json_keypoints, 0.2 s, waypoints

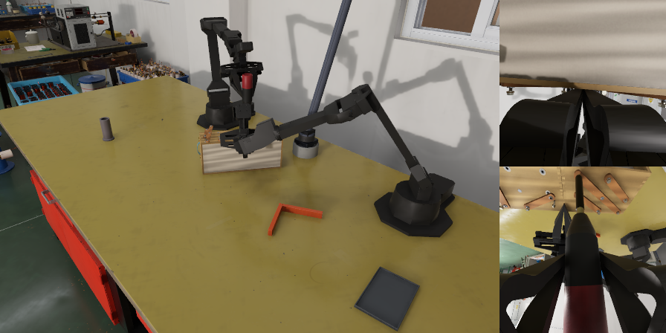R 217 -101 265, 29 68 -67, -92 39 0, 35. L 272 -65 135, -57 -76 -31, 80 -60 -1, 0. Camera 1002 781 664, -58 -64 -50, -74 67 1
{"right": {"points": [182.3, -182.8, 345.9, 242.6, -111.5, 265.5, 191.5, -90.0, 265.3]}, "left": {"points": [341.3, 25.5, 172.1, 280.4, -71.3, 134.5, 264.4, -59.3, 134.7]}}

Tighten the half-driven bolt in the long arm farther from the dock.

{"right": {"points": [182.2, -182.6, 345.9, 237.7, -109.4, 265.5, 195.8, -91.8, 265.4]}, "left": {"points": [341.1, 25.6, 172.2, 280.4, -71.3, 134.5, 264.4, -59.3, 134.7]}}
